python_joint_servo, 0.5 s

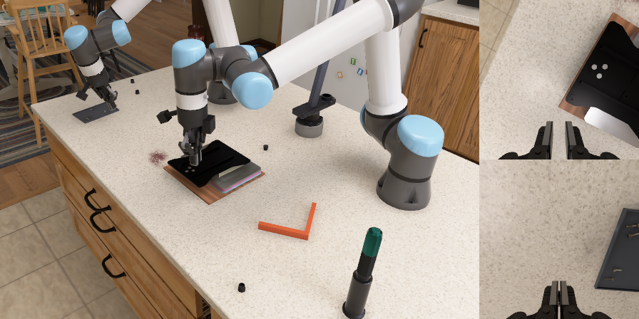R joints -22 14 113 114 100 -33, 519 -501 85, -29 -7 -96, 22 -98 1, 2. L joints 23 18 97 115 90 -37, 542 67 163, 0 0 -100, -87 -50 0, 14. Camera 1036 817 761, -54 -62 -57, -76 65 1
right.servo_j([-0.377, 0.249, 1.971, 1.981, 1.742, -0.574])
right.gripper.move(0.002)
left.servo_j([0.408, 0.306, 1.700, 2.001, 1.576, -0.641])
left.gripper.move(0.014)

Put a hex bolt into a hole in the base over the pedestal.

right.servo_j([-0.174, 0.403, 1.726, 1.588, 1.629, -0.099])
right.gripper.move(0.000)
left.servo_j([0.407, 0.306, 1.700, 2.002, 1.574, -0.641])
